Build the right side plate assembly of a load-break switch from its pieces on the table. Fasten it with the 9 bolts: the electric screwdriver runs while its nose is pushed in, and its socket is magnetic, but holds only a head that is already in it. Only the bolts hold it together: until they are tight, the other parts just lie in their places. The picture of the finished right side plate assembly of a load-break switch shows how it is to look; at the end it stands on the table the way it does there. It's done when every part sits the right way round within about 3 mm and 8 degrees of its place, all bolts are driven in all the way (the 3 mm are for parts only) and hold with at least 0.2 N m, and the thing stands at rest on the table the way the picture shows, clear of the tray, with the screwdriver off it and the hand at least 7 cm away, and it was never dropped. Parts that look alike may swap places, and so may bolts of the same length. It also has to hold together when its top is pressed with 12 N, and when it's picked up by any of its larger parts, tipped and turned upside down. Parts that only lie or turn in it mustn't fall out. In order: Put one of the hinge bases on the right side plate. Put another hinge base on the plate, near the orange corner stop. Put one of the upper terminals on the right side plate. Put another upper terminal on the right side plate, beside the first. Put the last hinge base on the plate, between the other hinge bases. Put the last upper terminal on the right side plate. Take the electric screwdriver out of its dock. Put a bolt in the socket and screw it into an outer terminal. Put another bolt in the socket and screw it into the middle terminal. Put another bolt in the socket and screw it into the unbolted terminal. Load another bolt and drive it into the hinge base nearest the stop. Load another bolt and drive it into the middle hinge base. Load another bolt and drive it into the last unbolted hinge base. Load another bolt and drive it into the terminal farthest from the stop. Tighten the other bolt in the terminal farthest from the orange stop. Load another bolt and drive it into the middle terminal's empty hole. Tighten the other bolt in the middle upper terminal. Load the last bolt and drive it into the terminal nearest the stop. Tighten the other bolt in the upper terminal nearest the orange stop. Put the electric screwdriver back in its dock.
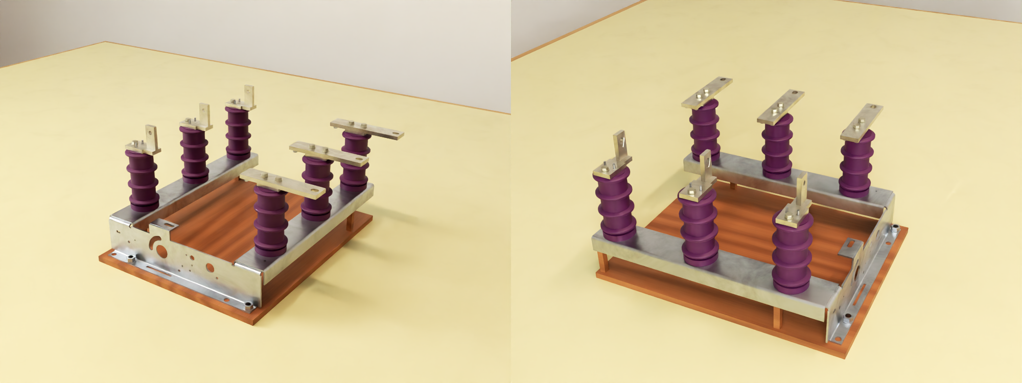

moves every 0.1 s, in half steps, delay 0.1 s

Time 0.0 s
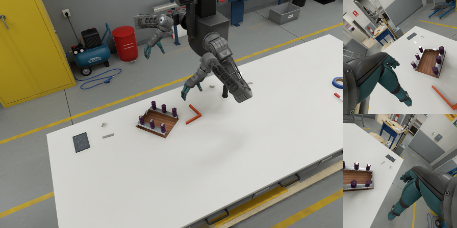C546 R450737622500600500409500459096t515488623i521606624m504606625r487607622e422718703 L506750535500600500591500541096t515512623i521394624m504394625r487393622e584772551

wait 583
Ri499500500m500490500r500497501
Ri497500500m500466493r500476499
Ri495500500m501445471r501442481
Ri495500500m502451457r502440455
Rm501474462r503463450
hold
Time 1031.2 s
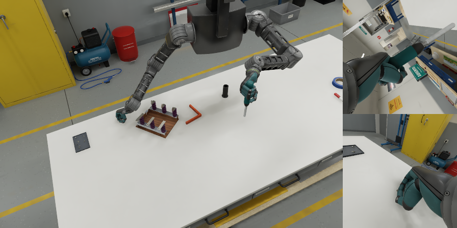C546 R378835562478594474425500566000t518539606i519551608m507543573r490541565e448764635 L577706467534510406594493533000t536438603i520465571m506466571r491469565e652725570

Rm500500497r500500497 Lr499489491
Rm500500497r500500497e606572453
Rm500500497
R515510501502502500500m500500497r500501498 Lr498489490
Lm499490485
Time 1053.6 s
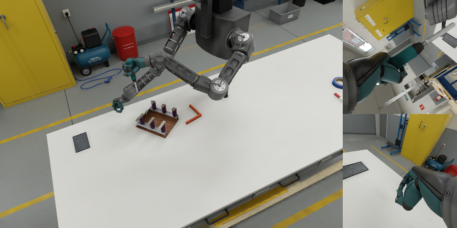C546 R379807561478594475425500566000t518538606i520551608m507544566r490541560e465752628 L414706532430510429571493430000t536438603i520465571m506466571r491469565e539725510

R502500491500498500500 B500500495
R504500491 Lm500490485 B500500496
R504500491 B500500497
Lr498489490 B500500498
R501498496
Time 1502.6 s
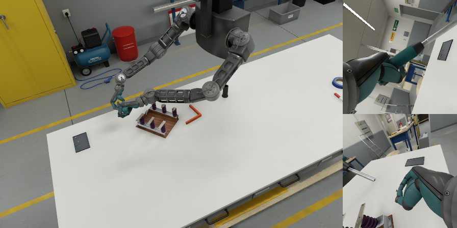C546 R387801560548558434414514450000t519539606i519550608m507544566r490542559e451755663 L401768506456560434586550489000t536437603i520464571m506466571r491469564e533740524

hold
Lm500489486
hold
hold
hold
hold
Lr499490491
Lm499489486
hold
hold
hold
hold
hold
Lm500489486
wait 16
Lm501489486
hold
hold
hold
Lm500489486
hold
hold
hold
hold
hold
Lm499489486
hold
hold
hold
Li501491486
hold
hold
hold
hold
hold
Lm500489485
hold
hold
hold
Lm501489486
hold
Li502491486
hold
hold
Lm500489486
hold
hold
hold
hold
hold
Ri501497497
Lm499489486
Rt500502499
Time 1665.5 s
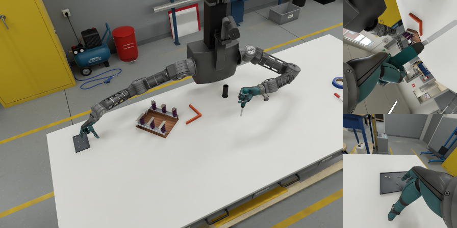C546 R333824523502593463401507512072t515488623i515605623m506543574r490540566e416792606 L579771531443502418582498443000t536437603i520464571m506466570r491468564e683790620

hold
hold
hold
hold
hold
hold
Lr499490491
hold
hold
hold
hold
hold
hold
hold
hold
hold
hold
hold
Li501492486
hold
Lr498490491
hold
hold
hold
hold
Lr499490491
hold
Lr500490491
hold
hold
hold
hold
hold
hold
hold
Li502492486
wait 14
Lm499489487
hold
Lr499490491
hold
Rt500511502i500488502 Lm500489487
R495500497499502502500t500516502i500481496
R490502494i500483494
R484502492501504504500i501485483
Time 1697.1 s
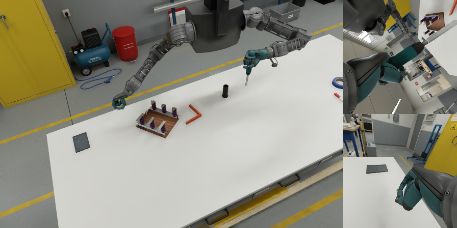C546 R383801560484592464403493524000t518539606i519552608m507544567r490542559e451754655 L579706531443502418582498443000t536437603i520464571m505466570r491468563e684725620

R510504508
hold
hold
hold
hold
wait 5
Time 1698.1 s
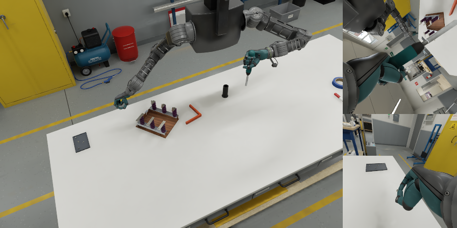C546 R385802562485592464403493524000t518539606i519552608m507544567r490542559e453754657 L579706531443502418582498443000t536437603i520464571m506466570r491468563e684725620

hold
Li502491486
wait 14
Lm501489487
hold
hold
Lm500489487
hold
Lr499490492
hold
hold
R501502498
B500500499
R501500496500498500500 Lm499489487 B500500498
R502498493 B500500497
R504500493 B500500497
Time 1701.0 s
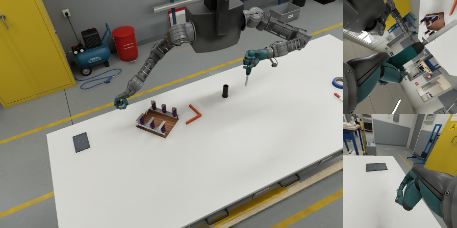C546 R385802562485592464403493524000t518539606i519552608m507544567r490542559e453754657 L578706531443502418582498443000t536437603i520464571m505466570r491468564e683725620

R506500490500498500500 B500500496
R505500488 B501500495
R505500486500498500500 Lm500489487r499491491 B501500494
R507500486500498500500 B500500494
R509500485500496500500 B500500493
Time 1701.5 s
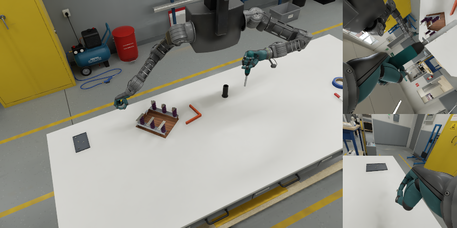C546 R385802561485592464403493524000t518539606i519552608m507544567r490542559e453755657 L576706530441502419581498441000t536437603i520464571m505466570r491468564e683725617

R508500484 B500500492
R509500479498496500500 B501500491
R511500477500496500500e490500492 B501500490
R511500477500496500500 B501501490
R511500477500496500500 B500501489
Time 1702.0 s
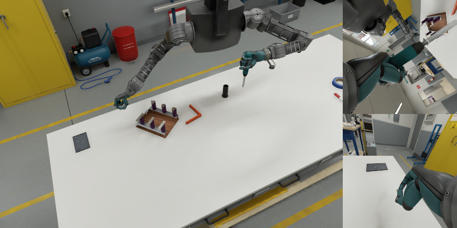C546 R385802561484592464403493524000t518539606i519552608m507544567r490542559e452756658 L573706529439502421579498439000t536437603i520464571m505466570r491468564e682725613

R515502476500494500500 B501500488
R512498472500494500500 B501499487
R511498469500494500500 B501500487
R513500470500494500500 B500501487
R520502472e488504486 B501500486
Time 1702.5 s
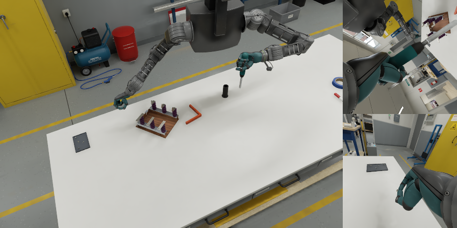C546 R385802561485592463403493523000t518539606i519552608m507544567r490542559e451757658 L568706528435502424576498435000t536437603i520464571m505466570r491468564e681725606

R517500467500494500500 B501500485
R513496462500492500500 B501501484
R519500467500494498500 B501500483
R520502464500494500500 B501500483
R515500461500492500500 B501500483
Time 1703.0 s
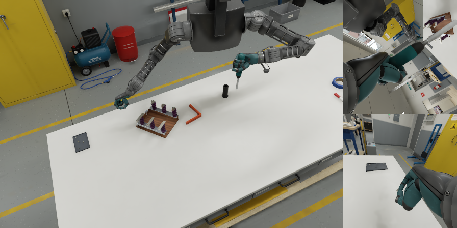C546 R385802562485592463403494524000t518539606i519552608m507544567r490542559e450759659 L562706526431503428572498431000t536437603i520464571m505466570r491468564e679725598

R520500462500492500500e489502480 B501500482
R521500460500492500500 B501501481
R521500458500492500500 B501501481
R521500458500492500500 B502500480
R520500456500492500500e486504477 B502500480
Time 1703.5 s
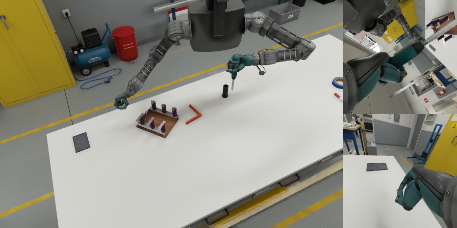C546 R386802561485592464403493523000t518539606i519552608m507544567r490542559e449761659 L554706525426502433567498426000t536437603i520464571m505466570r491468564e677725589

R520498454498492500500 B501501479
R522500455500492500500 Lm501489487 B501501479
R524502455500492500500 B501500479
R521498452500492500500 B501500478
R523500451500490498500e486504475 Lm500489487 B502501477
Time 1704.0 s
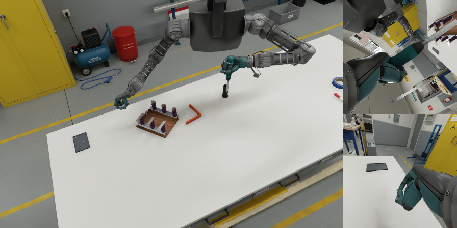C546 R385802561484592463403493524000t518539606i519552608m507544567r490542559e449763659 L545706525421502439561498421000t536437603i520464571m506466570r491468564e673725578

R523500453500490498500 B502501477
R525500451500490500500 B501501477
R524500449500490500500 B501501477
R525500451500490500500e488504470 B502501477
R522498449500490500500 Lr500490491 B502501476
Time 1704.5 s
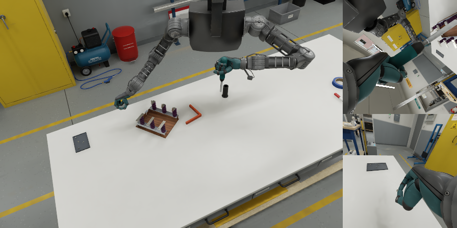C546 R386803561485592463403494523000t518539606i519552608m507544567r490542559e448764659 L536706525416502447553498415000t536437603i520464571m506466570r491468564e668725567

R524500447500490500500 B501501476
R524500449500490500500 B501501475
R526500448498490500500e490504469 Lm499489487 B502500475
R524500447498490500500 B502501475
R523498445500490500500 B501502475
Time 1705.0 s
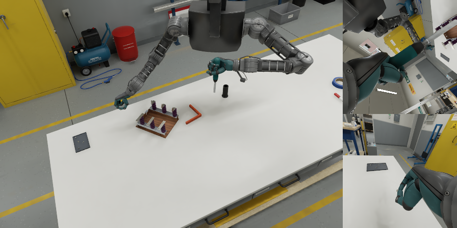C546 R385803561485592463403493523000t518539606i519552608m507544567r490542559e448766659 L525706526411502455545498411000t536437603i520464571m505466570r491468564e661725555

R528502448500490498500 B501501475
R526502446500490500500e492502467 B502501475
R522498445500490500500 B502501475
R523498445500490500500 Lr499491491 B501501475
R526500446500490500500 Lm500489487 B501501475
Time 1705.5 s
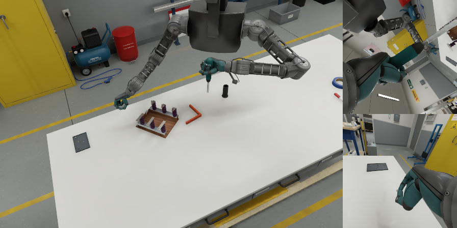C546 R385802561485592463403494524000t518539606i519552608m507544567r490542559e449767659 L516706527407502463536498407000t536437603i520464571m505466570r491468564e653725544

R526500448500490500500 B501501475
R523500445500490500500e494502467 B501501475
R525500444500490500500 B502501475
R524500447498490500500 B502502475
R525500444498490499500 B501502475
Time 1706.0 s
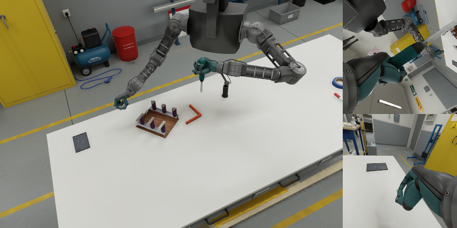C546 R385802561485592463403493524000t518539606i519552608m507544567r490542559e450768658 L506706531404502473527498404000t536437603i520464571m505466570r491468563e644725534

R528500446500490500500 B501501475
R522500447500490500500 B501501475
R522498447500490500500 B501501475
R524500449500490500500e494498468 B501501475
R524500449500490500500 B501502476
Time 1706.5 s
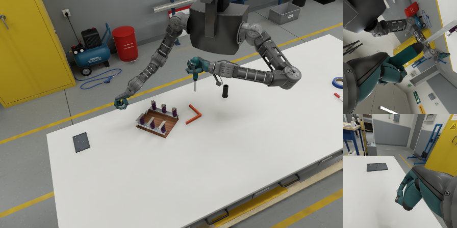C546 R386802561485592463403494524000t518539606i519552608m507544567r490542559e453769657 L497706535402502482518498402000t536437603i520464571m505466570r491468563e635725525

R522500449500490500500 B501502476
R524500447500490500500 B501501476
R521498450500490500500 B501501477
R521498452500490500500 B501501477
R523500451500492500500 Lr499490491 B501502477
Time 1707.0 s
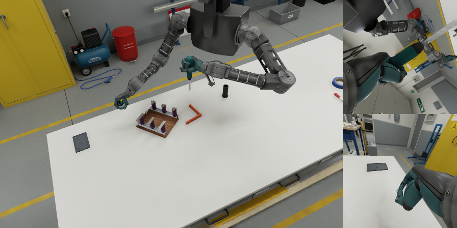C546 R385802561485592463403493523000t518539606i519552608m507544567r490542559e455769656 L489706539400502491509498400000t536437603i520464571m505466570r491468563e625725517

R521500450500492500500 B501502478
R521500452498492500500e495496472 B501501479
R520500454500492500500 B500501479
R518500456500490500500 B500501478
R522502455500490500500 B501501479
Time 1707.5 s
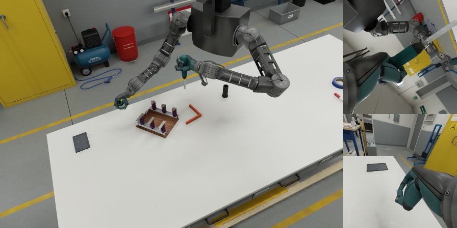C546 R386802561485592463403493524000t518539606i519552608m507544567r490542559e458769655 L482706544400502499501498400000t536437603i520464571m505466570r491468563e616725510

R518498454500492500500 B501501480
R516498457500492500500 B501501481
R519500458500492500500 B500501481
R517502461500494500500 B500502481
R517500461498494500500 B501501482
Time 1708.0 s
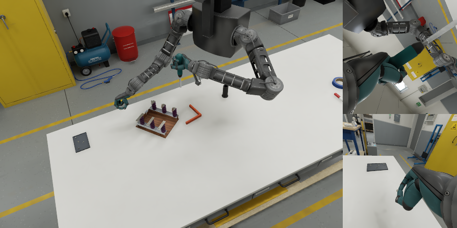C546 R386802561485592463403493523000t518539606i519552608m507544567r490542559e460768654 L475706549400502507493498400000t536437603i520464571m505466570r491468563e606725505

R515498459498492500500 B501501483
R513496462500492500500 Li501491486 B500501483
R517502467502494500500 B500501483
R517502467500494500500 B500501484
R512498466498494500500e496494483 B501501485
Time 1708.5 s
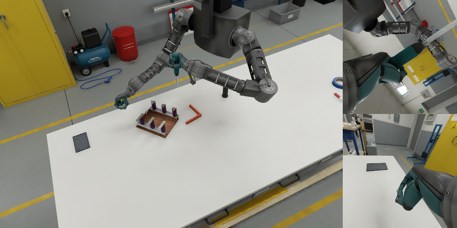C546 R386802562485592463403493523000t518539606i519552608m507544567r490542559e463767653 L471706554401502513487498401000t536437603i519464571m505466570r491468563e598725501

R513500468500494500500 B501501486
R509498469500494500500 B500501486
R513500470 B500501487
R512500474500496500500 B500501488
R510500475500494500500 B500501489
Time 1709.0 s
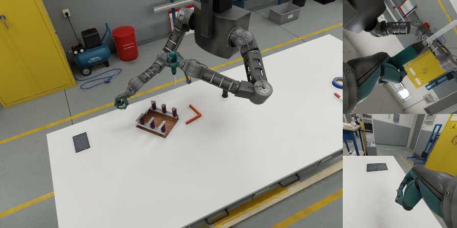C546 R386802561485592463403493524000t518539606i519552608m507544567r490542559e464766652 L467706558402502518481498402000t536437603i519464571m505466570r491468563e591725498

R509500477 B500500489
R509500477500496500500 Lm501489487 B500500489
R507498478500496500500 B500500490
R507500480500496500500 B500501492
R508500482 B500501493
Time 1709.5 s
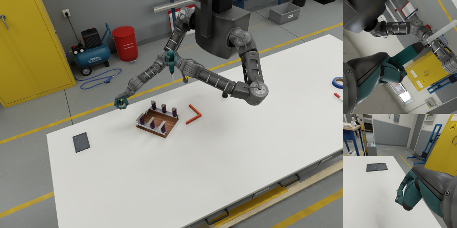C546 R386802562485592463403493524000t518539606i519552608m507544567r490542559e465765652 L464706561403502522478498403000t536437603i519464571m506466570r491468563e586725497

R506500484500498500500 B501501493
R505498486500498500500 B501500493
R503498487500498500500 Li502492486m500489486 B500500494
R504502491500498500500 B499500495
R504502493500498500500 B500500496
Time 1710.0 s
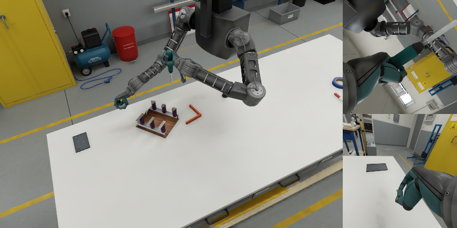C546 R386802561485592463403493524000t518539606i519552608m507544567r490542559e466764651 L463706563403502525475498403000t536437603i520464571m506466570r491468563e583725496

R504500493500498500500 Lm499489487 B501500497
R498498492 B500500498
R501500496 B499500498
R504502499
hold
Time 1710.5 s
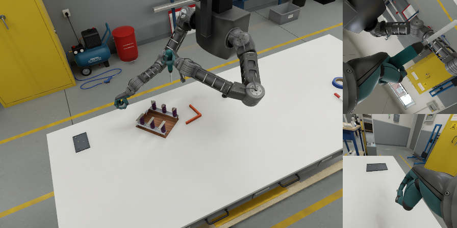C546 R386802562485592463403493524000t518539606i519552608m507544567r490542559e467764651 L462706564403503526474498403000t536437603i520464571m505466570r491468563e581725495

hold
hold
Lm500489487
hold
hold
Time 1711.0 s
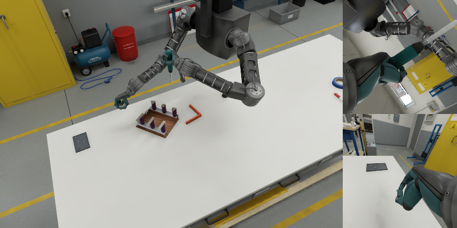C546 R386802562485592463403493524000t518539606i519552608m507544567r490542559e467764651 L462706564403502526474498403000t536437603i520464571m505466570r491468563e581725495

hold
hold
hold
Rt501502499
hold
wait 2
